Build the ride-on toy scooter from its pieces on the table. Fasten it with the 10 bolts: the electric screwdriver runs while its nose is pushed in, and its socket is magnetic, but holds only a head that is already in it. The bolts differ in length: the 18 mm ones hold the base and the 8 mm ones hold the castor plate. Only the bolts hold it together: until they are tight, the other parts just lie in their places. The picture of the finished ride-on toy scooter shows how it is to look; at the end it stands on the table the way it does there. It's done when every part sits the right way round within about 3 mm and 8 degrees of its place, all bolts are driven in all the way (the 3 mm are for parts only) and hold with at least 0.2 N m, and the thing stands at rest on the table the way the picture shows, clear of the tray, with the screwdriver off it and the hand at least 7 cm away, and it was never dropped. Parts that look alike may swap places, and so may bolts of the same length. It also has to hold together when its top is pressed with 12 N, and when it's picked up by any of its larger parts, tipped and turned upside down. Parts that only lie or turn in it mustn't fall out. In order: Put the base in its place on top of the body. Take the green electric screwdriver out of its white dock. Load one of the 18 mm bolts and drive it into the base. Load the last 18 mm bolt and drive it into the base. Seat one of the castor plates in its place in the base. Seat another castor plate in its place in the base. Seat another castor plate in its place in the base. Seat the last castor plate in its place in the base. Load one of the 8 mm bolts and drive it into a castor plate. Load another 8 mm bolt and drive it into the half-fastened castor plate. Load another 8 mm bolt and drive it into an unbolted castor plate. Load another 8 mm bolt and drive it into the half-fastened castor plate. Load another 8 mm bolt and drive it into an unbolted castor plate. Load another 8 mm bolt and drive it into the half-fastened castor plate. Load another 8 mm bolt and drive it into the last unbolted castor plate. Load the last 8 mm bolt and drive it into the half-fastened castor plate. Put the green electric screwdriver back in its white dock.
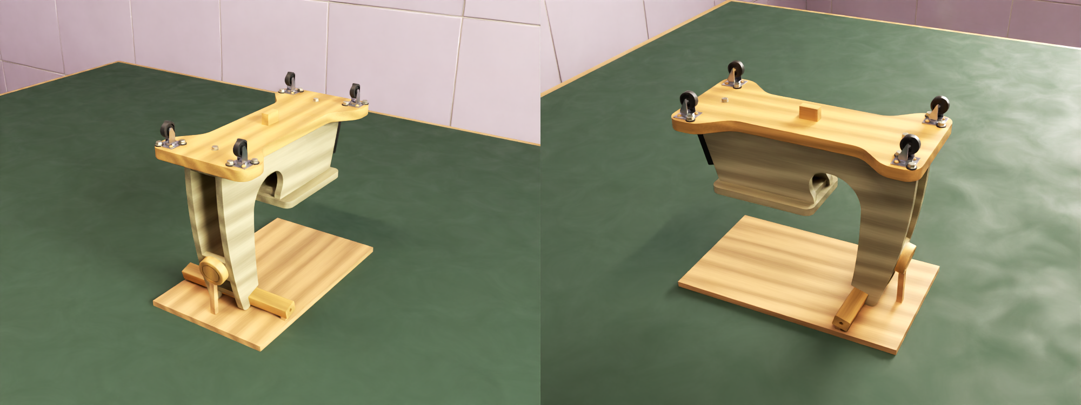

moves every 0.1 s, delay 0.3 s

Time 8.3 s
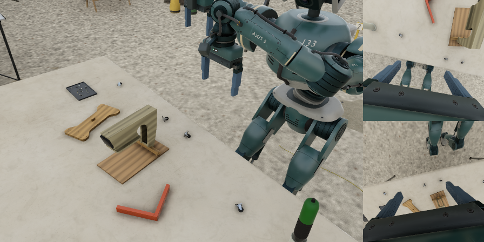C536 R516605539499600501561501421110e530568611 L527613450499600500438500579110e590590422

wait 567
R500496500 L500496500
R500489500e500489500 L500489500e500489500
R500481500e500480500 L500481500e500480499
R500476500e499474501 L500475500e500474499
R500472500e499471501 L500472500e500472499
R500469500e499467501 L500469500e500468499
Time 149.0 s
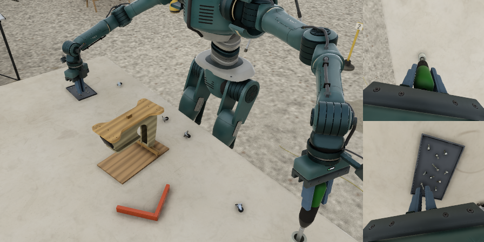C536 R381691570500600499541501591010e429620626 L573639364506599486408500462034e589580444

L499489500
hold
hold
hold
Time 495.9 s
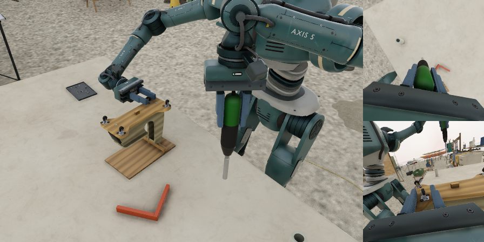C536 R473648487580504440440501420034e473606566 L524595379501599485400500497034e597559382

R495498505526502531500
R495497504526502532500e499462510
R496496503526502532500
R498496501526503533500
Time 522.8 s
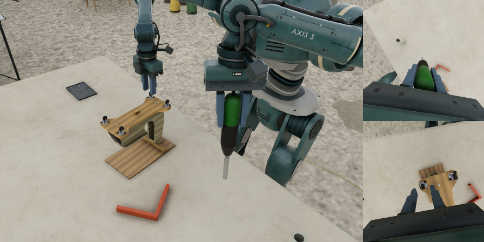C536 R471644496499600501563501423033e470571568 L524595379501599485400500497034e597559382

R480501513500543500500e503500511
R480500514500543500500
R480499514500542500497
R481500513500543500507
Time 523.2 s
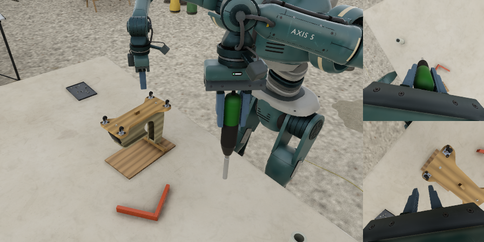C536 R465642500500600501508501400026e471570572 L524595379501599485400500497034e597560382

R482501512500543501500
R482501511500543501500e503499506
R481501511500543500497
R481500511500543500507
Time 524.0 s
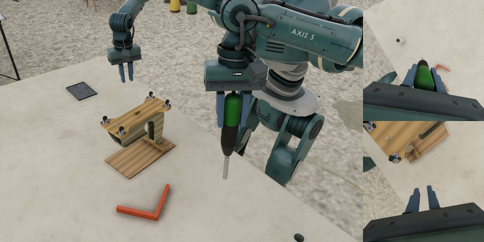C536 R449642510501600500407501463020e474572579 L524595379501599485400500497034e597560382

R488510508500543500500
R490515507500543500500
R492518506500543501500
R493520505500543501500
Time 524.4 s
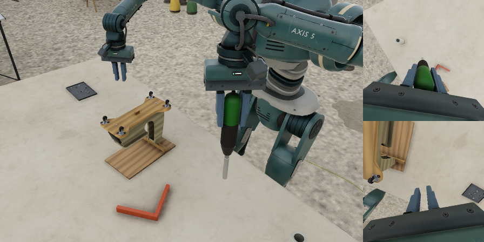C536 R443644514501600500403501525017e474572580 L524595379501599485400500497034e597559381

R494521504500543500503e498503495
R495522503500542500500
R496521503500542500494
R496521503500543500500
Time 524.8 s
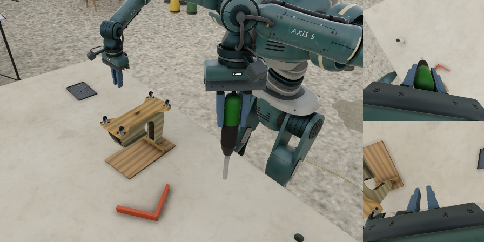C536 R439652516500600500437500578018e474575580 L524595379501599485400500497034e597559381

R495521503500544500500
R494521502500543501500e497504493
R494521502500543501500
R495522503500543500500
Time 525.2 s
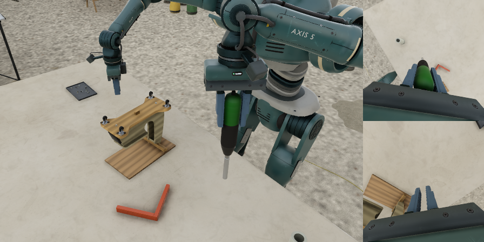C536 R436661518500600500496500600014e472577577 L524595379501599485400500497034e597560382

R496522504500543500497
R496521504500543500500
R496521504500543500500
R496520503500540500500
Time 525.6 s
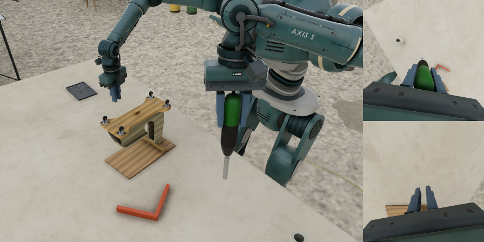C536 R434671519500600500556500583012e471580574 L524595379501599485400500497034e597559382

R496517503500536501500
R497512502500527501500
R498508501500517500500
R499504500500508500500
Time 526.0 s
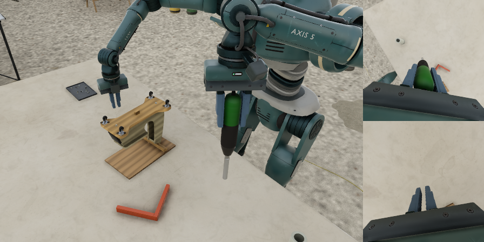C536 R432679521500600500593500536011e470584572 L524595379501599485400500497034e597559382

hold
hold
hold
hold
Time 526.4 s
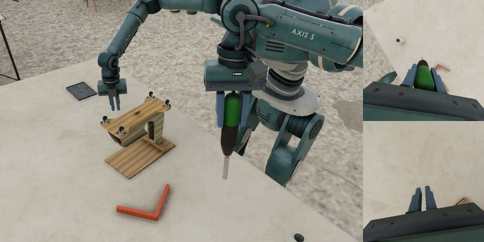C536 R431683521500600500599500515011e470586570 L524595379501599485400500497034e597559382

hold
B500499500
B500496500
B500492500
B500487500
B500483500
B501480501
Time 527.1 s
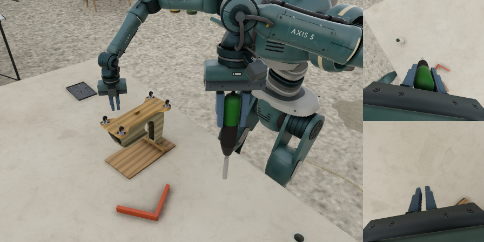C536 R431682522499600500599501515011e469585571 L524595379501599485400500497034e597559382

B501477501
B501474501
B500471500
B500468501
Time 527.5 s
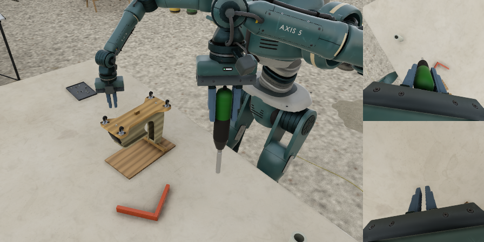C536 R426682528499600500599501515011e464585578 L519595385501599485400500497034e591559389

B501466501
B501464501
B501463500
B501462501
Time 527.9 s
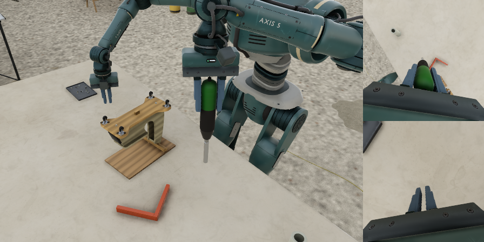C536 R418682538499600500599501515011e455585588 L511595395501599485400500497034e583559400

B501461501
B501461501
B501461501
B501462501
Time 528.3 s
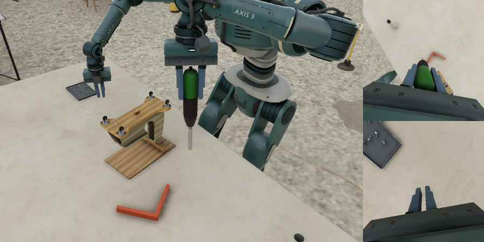C536 R408682550499600500599500516011e445585601 L501595408501599485400500497034e573559413

B501462501
B501464501
B500466501
B500468500
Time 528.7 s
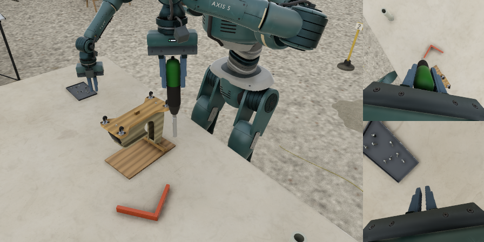C536 R399682561500600500599500516011e437585610 L493595419501599485400500496034e566559422

B501470500
B501473501
B501476501
B500479501
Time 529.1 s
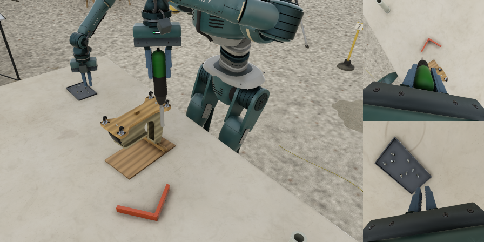C536 R390682572500600500599500516011e428585622 L484595431501599485400500496034e557559434

B500483500
B500487500
B500491500
B500495500
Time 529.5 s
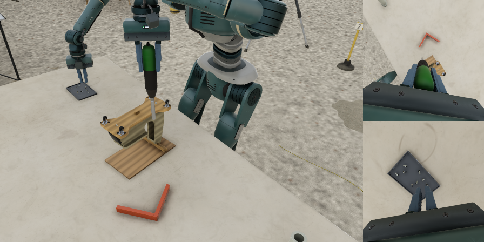C536 R383682580500600500599500516011e421585629 L477595439501599485400500496034e550559442

hold
hold
hold
hold
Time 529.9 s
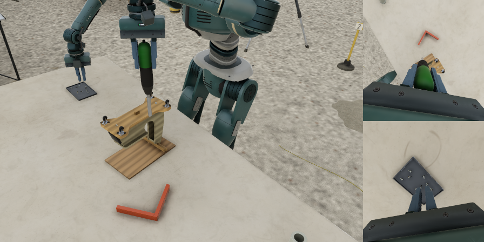C536 R380682583500600500599500516011e418585633 L475595442501599485400500496034e548559446

hold
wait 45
R500503501
R501508502500501500500
R503518503
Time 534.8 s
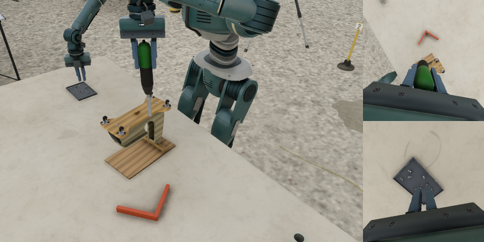C536 R380682583499600500599500516011e418585633 L475595442501599485400500496034e548559446

R504524504500501500500
R503521504500501500500
R502513503
R501506502
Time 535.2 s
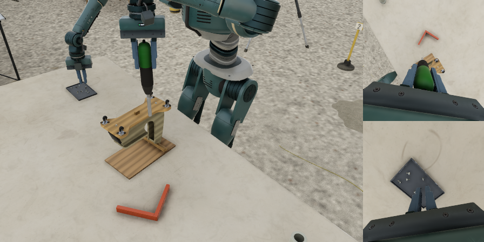C536 R381688584500600500599500515011e418587632 L475595442501599485400500496034e548559446

hold
hold
hold
hold
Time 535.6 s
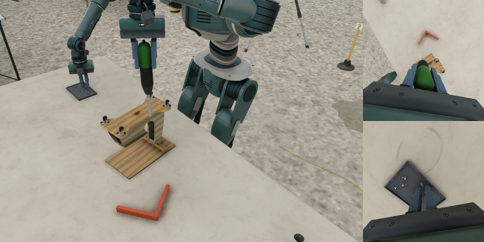C536 R382693585500600500599500514011e418590631 L475595442501599485400500496034e548559446

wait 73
R500501500
R499503501
R499505501500499500500
R499505501
R500505501
R500505500
R500505500
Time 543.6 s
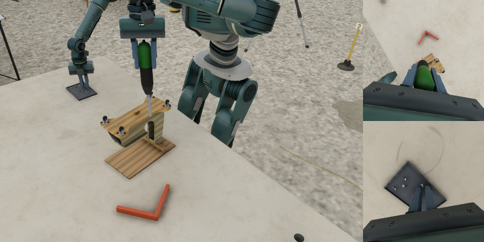C536 R382694586500600500599500515011e418591630 L475595442501599485400500496034e548559446

R499506500
R499505501
R500500500
hold
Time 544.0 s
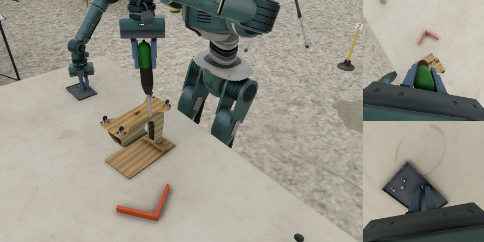C536 R382696586500600500599500515011e418592629 L475595442501599485400500496034e548559446

hold
hold
hold
hold
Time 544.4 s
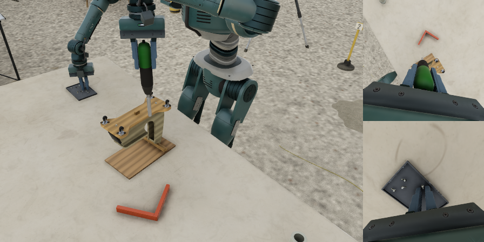C536 R381696586500600500599500515011e418592629 L475595442501599485400500496034e548559446

hold
hold
hold
hold
hold
R500500501
R500501501
R500501501500500500489
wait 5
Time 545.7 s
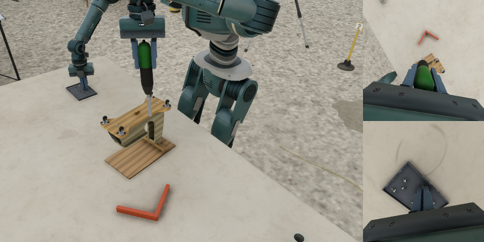C536 R381696586499600500599501515003e418593629 L475595442501599485400500496034e548559446

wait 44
L499498501499501501500
L498496502497504503500
L496495504493509506500
L492495509487517511500
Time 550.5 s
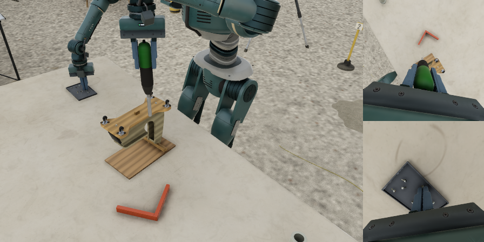C536 R381696586499600500599500515002e418592629 L475595442501599485400500496034e548559446

L488496513482524515500
L485496517477528517500
L484496519473529516500
L485495519471529515500
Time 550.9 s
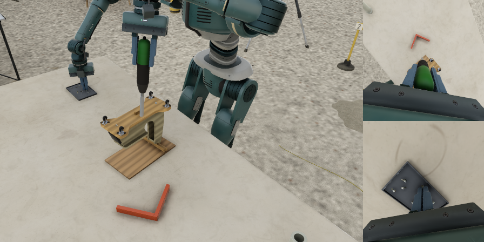C536 R381696586499600500599500515002e418592629 L471594445480593470403486521034e554560444

L485495519471530513500e520508498
L486494519470530512500
R500500500 L486494520469529511500
R500494500 L487494521468528509500
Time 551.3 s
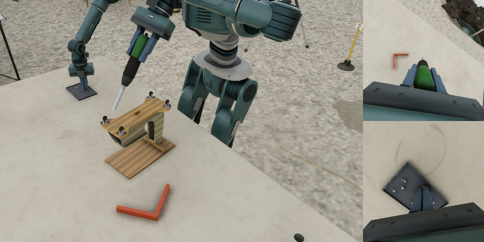C536 R381696586499600500599500515002e418592629 L466592453447571454423482561033e561563443

R501488498498495499500 L487493521466527508500
R505483493495483497500 L489493521464526508500e513512500
R512482487491471495500 L490493521464525508500
R519484480487463495500 L490494522464524507500
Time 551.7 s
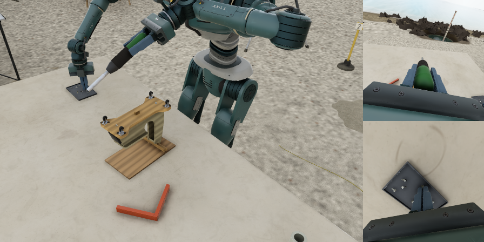C536 R382694586500600499598500518002e418591631 L459590463415535460462514591034e569570442

R525489476485460495500 L490495522463523507500
R526489476483459497500 L491495522463523507500
R526489477482459499500 L492496522463523507500
R527488476480460501500 L492496523462522508500
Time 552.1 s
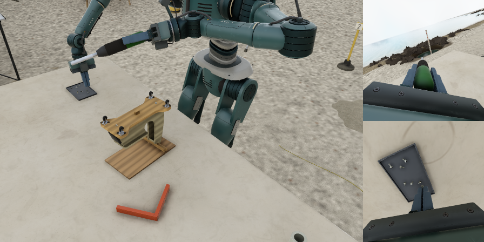C536 R387688579509599487582500557002e419590634 L456589471403510479488553584034e573574442

R527488475479461502500 L492496522463521510500
R524488476479464503500 L493498521465519510500e495515499
R522490478480468504500e501506502 L494499519468517509500
R518492484484475504500 L496498516474513507500
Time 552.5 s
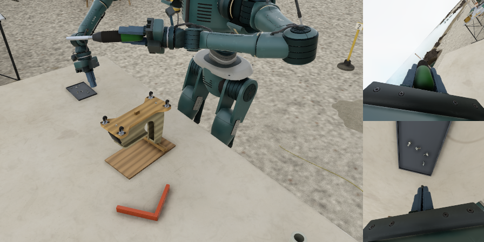C536 R399683568522593470536521591002e421592638 L452587481401495513502589545034e576579442

R512493487487482504500 L497499510481509505500
R511497491490486504500 L498501508485507504500
R509496491490487504500 L498501506486507503500
R509495492490487503500 L499498508486507504500
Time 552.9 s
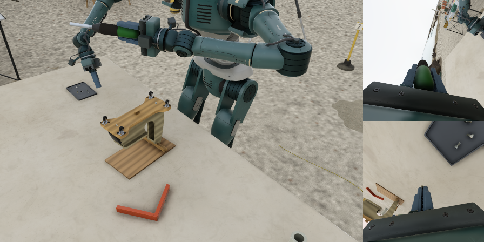C536 R407679559531585458495546589002e422594639 L450587488408495538497600504033e574587442

R512494489487484504500 L498498510483510506500
R519492482480477507500 L497499516474516508500
R524490477474471511500 L496501520468521510500
R527489475471470513500 L496500521466524513500
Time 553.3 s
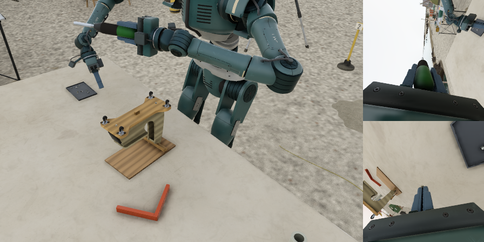C536 R411677555536580452475558578002e422596640 L449588491413501549491598483034e570601444

R527488475469472515500 L496502521467525514500
R527486475467473516500 L496503521467525513500
R526486475467474517500 L497505520466525512500
R527487475466476518500 L497509517464524511500
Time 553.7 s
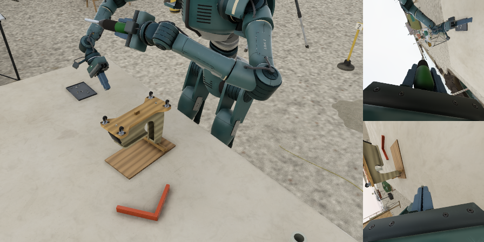C536 R421673546545567441440571535002e423601639 L448588499431517571465578448034e558607446

R528487475465479519500 L498514515463523509500
R527487475464481520500 L498516513464523508500
R525488475465483520500 L498516512465525508500
R523491476468486519500e509523489 L496516511466526506500
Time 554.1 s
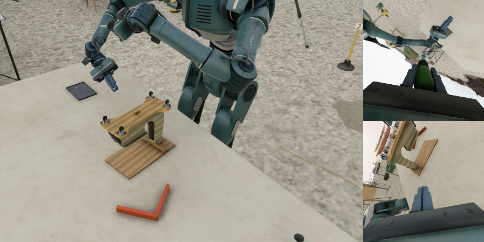C536 R433667535553549431420555477002e425609638 L446591508454546576433538437034e540602447

R519493479474490516500 L495516511466527505500e465465514
R514496483486495509500e505513490 L496516510466527504500
R510499489495499503500 L496515509466526502500
L495512509466526500500
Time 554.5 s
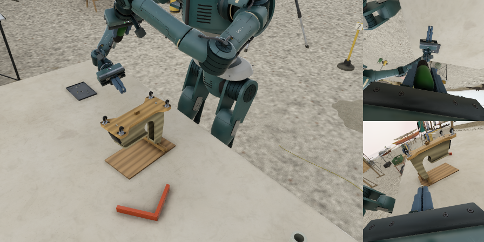C536 R444662523559529424420505440002e430622633 L445600514476581553407497462034e521586453

R502502499 L495514509466526497500
L495510508469525495500
L497508506475521494500e477476531
L499507502484514496500e487480521
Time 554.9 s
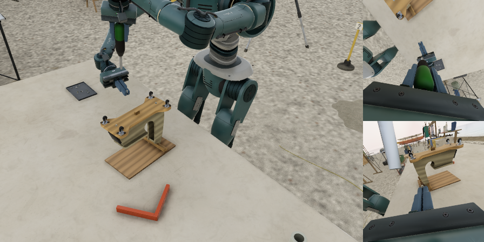C536 R446662520558527423420501439002e431623631 L443607518489599512401488506034e507572465

L499506499491508498500
hold
hold
L501498501500500499500
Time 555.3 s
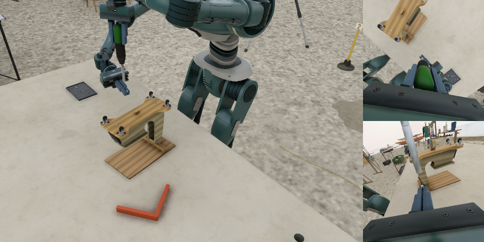C536 R446662520558527424420501439002e431623632 L443610520494599487405498530034e501565474

L501499501
hold
L500499500
hold
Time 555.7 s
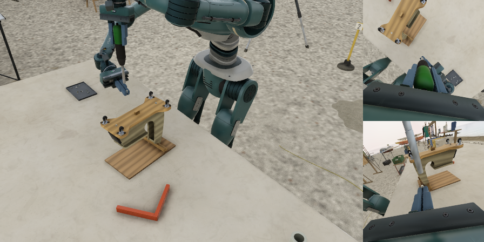C536 R446662520558527424420501439002e431623632 L443611520495599486405500531034e501565475

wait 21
R499496500
R499492500
R498487500
R498485499
R499486499
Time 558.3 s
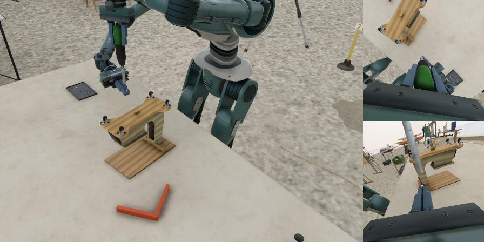C536 R446662520558527424420501439002e430623632 L443611520495599486405500531034e500565475

R500490500
R500494500
hold
hold
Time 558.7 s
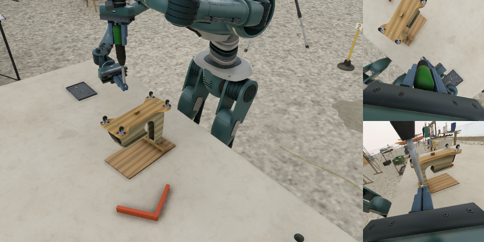C536 R445656520558527424420501439002e429620632 L443611520495599486405500531034e500565475

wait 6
R500499500
R499499500
R498498499
R499498499
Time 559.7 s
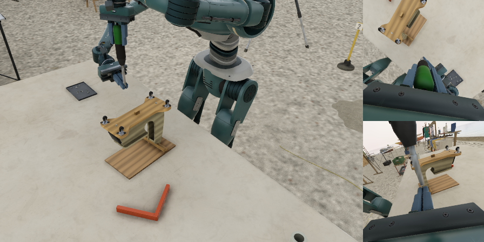C536 R445655520558527424420501439002e429620633 L443611520495599486405500531034e500565475

R500497500
R500497500
R499496500
R500496500
